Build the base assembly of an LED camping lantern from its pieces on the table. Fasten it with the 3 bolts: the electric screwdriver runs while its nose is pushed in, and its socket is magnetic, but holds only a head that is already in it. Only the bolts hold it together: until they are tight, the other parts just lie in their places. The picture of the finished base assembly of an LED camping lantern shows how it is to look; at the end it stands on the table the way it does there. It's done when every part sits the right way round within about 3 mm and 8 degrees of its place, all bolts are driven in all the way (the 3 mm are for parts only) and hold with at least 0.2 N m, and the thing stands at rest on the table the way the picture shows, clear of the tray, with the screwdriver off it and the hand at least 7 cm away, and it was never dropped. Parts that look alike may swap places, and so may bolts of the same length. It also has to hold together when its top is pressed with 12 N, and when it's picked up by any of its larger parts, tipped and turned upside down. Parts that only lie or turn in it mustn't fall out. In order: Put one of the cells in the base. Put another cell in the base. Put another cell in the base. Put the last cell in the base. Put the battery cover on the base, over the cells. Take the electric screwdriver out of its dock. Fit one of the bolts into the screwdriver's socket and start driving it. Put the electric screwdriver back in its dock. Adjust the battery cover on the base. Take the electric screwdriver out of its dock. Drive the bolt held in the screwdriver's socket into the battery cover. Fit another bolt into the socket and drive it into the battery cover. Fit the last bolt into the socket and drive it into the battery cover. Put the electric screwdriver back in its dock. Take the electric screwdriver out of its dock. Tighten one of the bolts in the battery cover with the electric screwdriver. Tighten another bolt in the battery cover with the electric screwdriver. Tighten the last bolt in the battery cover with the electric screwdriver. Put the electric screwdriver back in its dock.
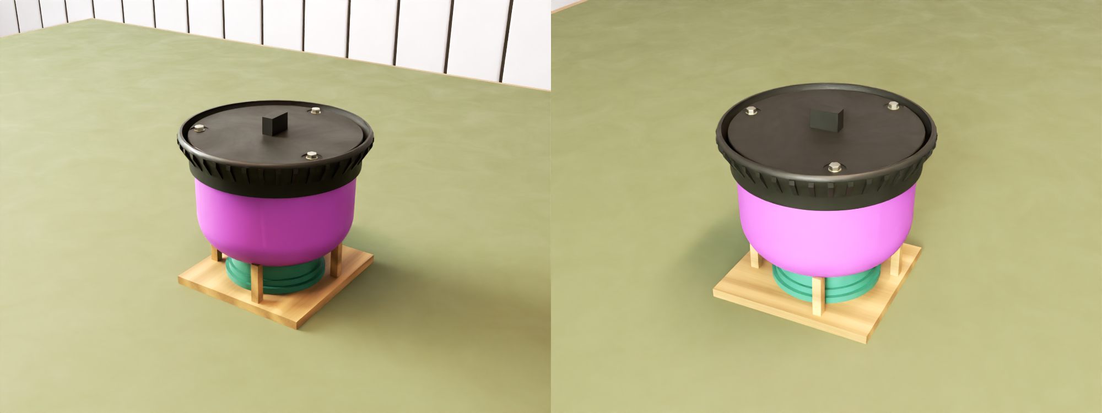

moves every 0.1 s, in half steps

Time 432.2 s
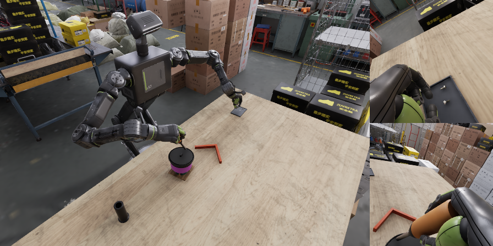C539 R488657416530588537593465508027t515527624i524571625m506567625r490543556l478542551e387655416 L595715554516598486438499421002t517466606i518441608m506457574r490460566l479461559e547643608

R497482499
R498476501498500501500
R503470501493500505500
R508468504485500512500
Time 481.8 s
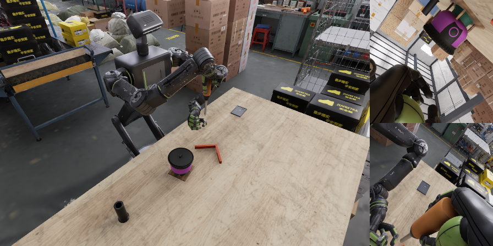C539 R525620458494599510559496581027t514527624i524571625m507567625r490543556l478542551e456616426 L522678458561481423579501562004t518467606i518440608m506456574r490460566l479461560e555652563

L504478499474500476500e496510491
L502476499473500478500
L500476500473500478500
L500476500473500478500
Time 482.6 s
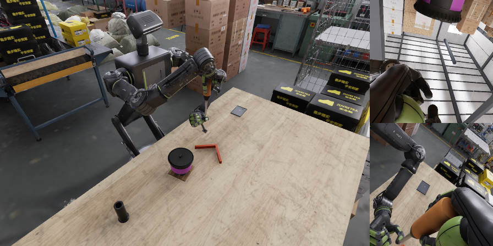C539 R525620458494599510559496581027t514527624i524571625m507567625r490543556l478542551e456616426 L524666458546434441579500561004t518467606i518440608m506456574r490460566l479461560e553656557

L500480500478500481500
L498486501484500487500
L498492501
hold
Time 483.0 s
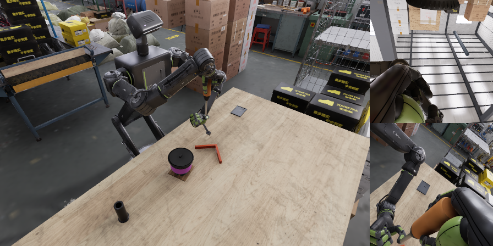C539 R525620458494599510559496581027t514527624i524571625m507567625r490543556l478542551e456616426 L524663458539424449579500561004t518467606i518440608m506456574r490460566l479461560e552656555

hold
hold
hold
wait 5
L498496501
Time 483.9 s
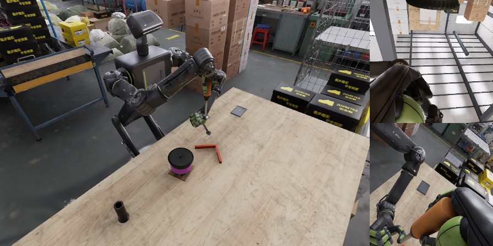C539 R525620458494599510559496581027t514527624i524571625m507567625r490543556l478542551e456616426 L524663458539424449579500561004t518467606i518440608m506456574r490460566l479461560e552656555

L499490503
L501486504
Rm499493498 L501484504
L501482504
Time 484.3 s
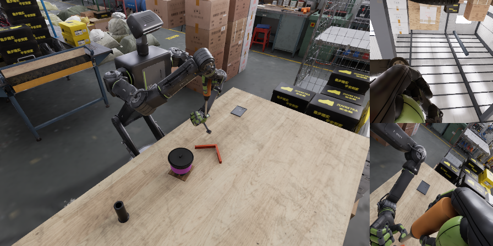C539 R525620458494599510559496581027t514527624i524571625m506567625r490543556l478542551e456616426 L524661458539424449579500561004t518467606i518440608m506456574r490460566l479461560e553655556

L501482504
L501486504
L500492504
hold
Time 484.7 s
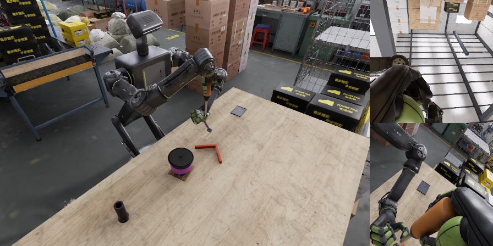C539 R525620458494599510559496581027t514527624i524571625m506566625r490543556l478542551e456616426 L525659459539424449579500561004t518467606i518440608m506456574r490460566l479461560e553654557

hold
hold
hold
hold
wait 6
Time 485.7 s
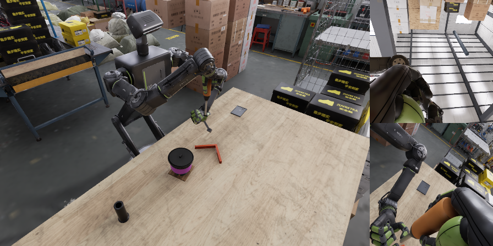C539 R525620458494599510559496581027t514527624i524571625m506566625r490543556l478542551e456616426 L525659459539424449579500561004t518467606i518440608m506456574r490460566l479461560e553654557

hold
hold
hold
hold
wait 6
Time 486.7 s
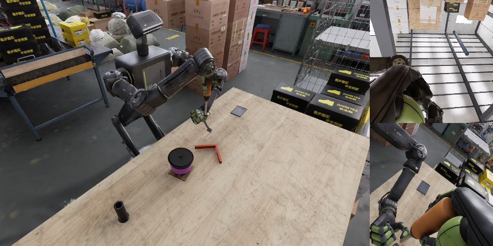C539 R525620458494599510559496581027t514527624i524571625m506566625r490543556l478542551e456616426 L525659459539424449579500561004t518467606i518440608m506456574r490460566l479461560e553654557

hold
hold
hold
hold
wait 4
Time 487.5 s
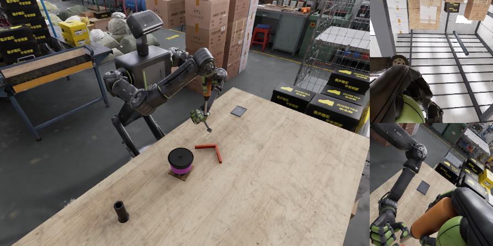C539 R525620458494599510559496581027t514527624i524571625m506566625r490543556l478542551e456616426 L525659459539424449579500561004t518467606i518440608m506456574r490460566l479461560e553654557

hold
hold
hold
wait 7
Rt501520494
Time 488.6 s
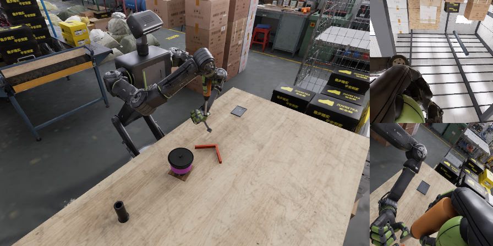C539 R525620458494599510559496581027t514527624i524571625m506566625r490543556l478542551e456616426 L525659459539424449579500561004t518467606i518440608m506456574r490460566l479461560e553654557

hold
hold
hold
Rt503519494
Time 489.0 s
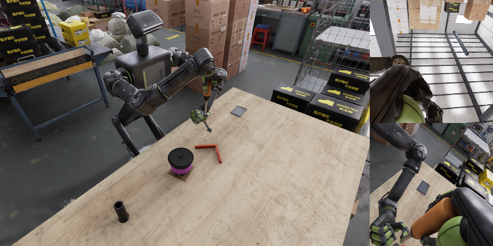C539 R525620458494599510559496581027t513527624i524571625m506567625r490543556l478542551e456616426 L525659459539424449579500561004t518467606i518440608m506456574r490460566l479461560e553654557

hold
hold
hold
hold
L496496501
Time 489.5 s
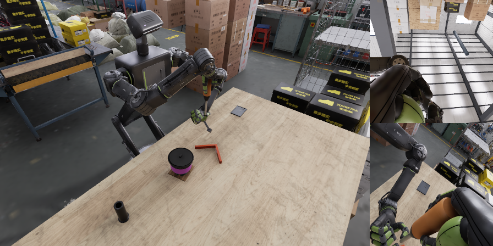C539 R525620458494599510559496581027t514527624i524571625m506566625r490543556l478542551e456616426 L525659459539424449579500561004t518467606i518440608m506456574r490460566l479461560e553654557

L494494502
hold
hold
hold
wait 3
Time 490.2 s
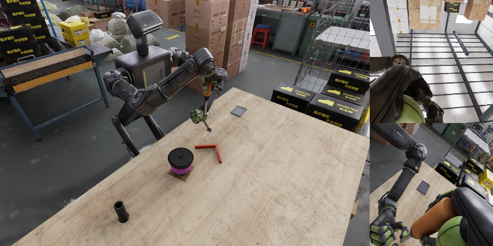C539 R525620458494599510559496581027t514527624i524571625m506566625r490543556l478542551e456616426 L524658459539424449579500561004t518467606i518440608m506456574r490460566l479461560e553653557

Rt503520494
hold
hold
hold
hold
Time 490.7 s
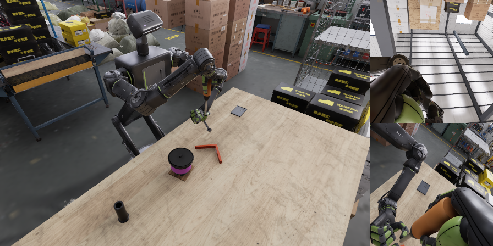C539 R525620458494599510559496581027t514527624i524571625m506566625r490543556l478542551e456616426 L524658459539424449579500561004t518467606i518440608m506456574r490460566l479461560e553653557

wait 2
Lt500499500i500501500
Lt500495500i500505500
hold
Li501505500
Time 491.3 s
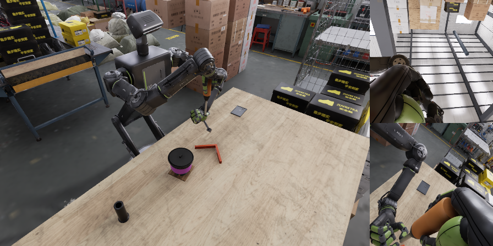C539 R525620458494599510559496581027t514527624i524571625m506566625r490543556l478542551e456616426 L524658459539424449579500561000t518463606i518443608m506456574r490460566l479461560e553653557

Li501505500
Lt500499500i501505500
Rt503519494m501493497 Lt500499500
Li500501500
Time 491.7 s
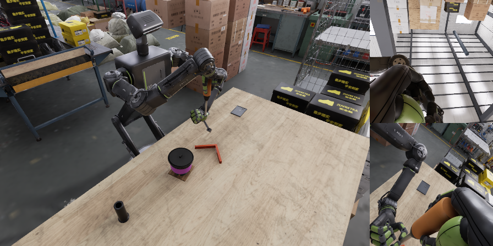C539 R525620458494599510559496581027t514527624i524571625m506566625r490543556l478542551e456616426 L524658459539424449579500561000t518462607i520448608m506456574r490460566l479461560e553653557

Lt500496497i500505497m500500499r500500499l500500499
L498496501t501491494i501509494m500500497r500500497l500500497
Lt502488493i503512492l501500497
Lm500500497r500500497
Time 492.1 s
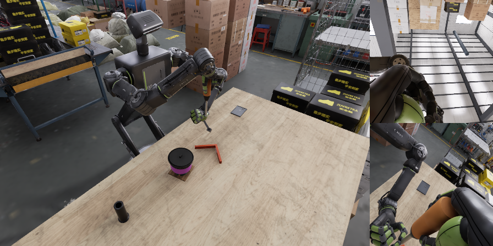C539 R525620458494599509559496581027t515527624i524571625m507566625r490543556l478542551e456616426 L524658459539424449579500561000t518461606i520449608m506456572r490460564l479461558e553653557

Lm500500497r500500497l501499497
Lm500500497
Lt502487492m500500497r500500497
Lm500500497r500500497l500500498
Rm500494498 Lm500500497l500500498
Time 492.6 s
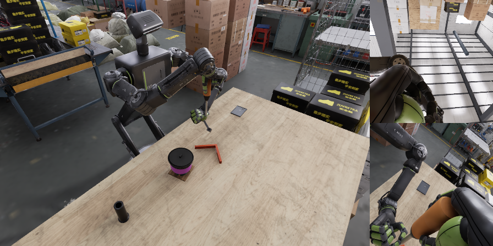C539 R525620458494599509559496581027t515527624i524571625m507566624r490543556l478542551e456616426 L524658459539424449579500561000t518461606i519449608m506456567r490460560l479460554e553653557

Lm500500497r500499497l500500498
Lm500500497l500499498
Lm500499498
Lr500499499
Ll500499499
Lr500499499
Lr499499499
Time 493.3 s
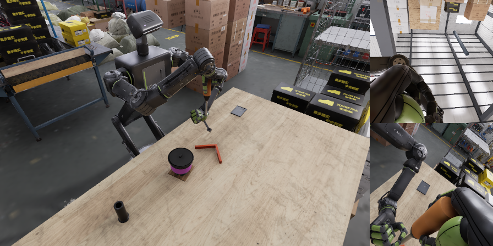C539 R525620458494599509559496581027t515527624i524571625m507566624r490543556l478542551e456616426 L524658459539424449579500561000t518461606i519449608m506455563r490458556l478458551e553653557

Lr499498499
hold
R496492500
R496490500
R498490501 Lt502488493
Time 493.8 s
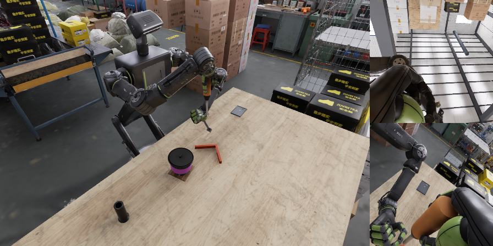C539 R525619458494599509559496581027t515527624i524571625m507566625r490543556l478542551e456615426 L524658459539424449579500561000t518460606i519450607m506455563r490457556l478458551e553653557

R498492501 L496500501t501488493
R498492501e498488501
R497490499 Lt502488493
R496488500e493484498
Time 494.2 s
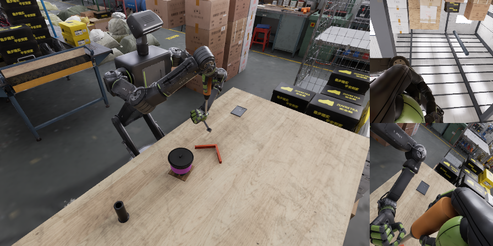C539 R525618458494599510559496581027t515527624i524571625m507566625r490543556l478542551e455613426 L524658459539424449579500561000t518460606i519450607m506455563r490457556l478458551e553653557

R496488501
R496488500
R496490500
R497490499
